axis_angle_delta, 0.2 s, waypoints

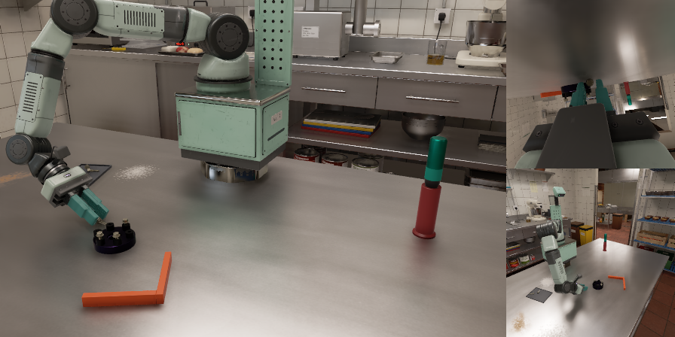R 424 -125 22, 1 82 -57, -100 1 0, 22. Camera 1084 568 480, -84 -40 -36, -42 91 0

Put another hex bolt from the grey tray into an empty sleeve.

position: 0.0 0.0 -0.2; rotation: -0.80 -0.56 -0.22 0.1
